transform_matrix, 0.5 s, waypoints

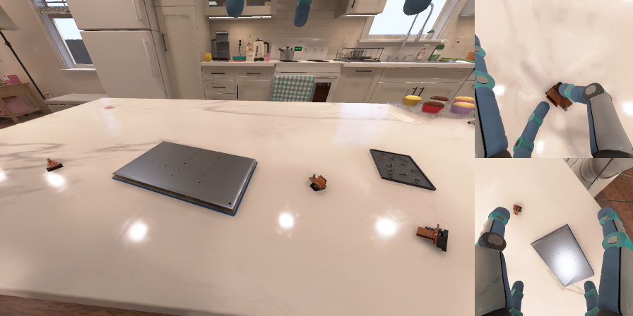R 351 -48 293, 0 0 -100, 0 100 0, 126, tips 0 -73 123, 72 0 123, 0 72 123, -72 0 123. L 334 786 31, -11 12 -99, 75 66 0, 22, tips 0 18 123, 96 0 109, 0 -18 123, -96 0 109. Base. Camera 165 7 256, 83 7 -56, 8 -100 0
right matrix: -1.000 0.001 0.000 0.351 0.001 1.000 0.001 -0.048 0.000 0.001 -1.000 0.293; gripper: 0.126; thumb: 0.000 -0.073 0.123; index: 0.072 0.000 0.123; middle: 0.000 0.072 0.123; ring: -0.072 0.000 0.123
left matrix: -0.646 0.755 -0.114 0.334 0.744 0.656 0.124 0.786 0.168 -0.005 -0.986 0.031; gripper: 0.022; thumb: 0.000 0.018 0.123; index: 0.096 0.000 0.109; middle: 0.000 -0.018 0.123; ring: -0.096 0.000 0.109
base: 0.000 0.000 0.000

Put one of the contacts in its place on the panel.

left matrix: -0.646 0.755 -0.114 0.334 0.744 0.656 0.125 0.786 0.169 -0.004 -0.986 0.031; gripper: 0.007; thumb: 0.000 0.011 0.123; middle: 0.000 -0.008 0.123
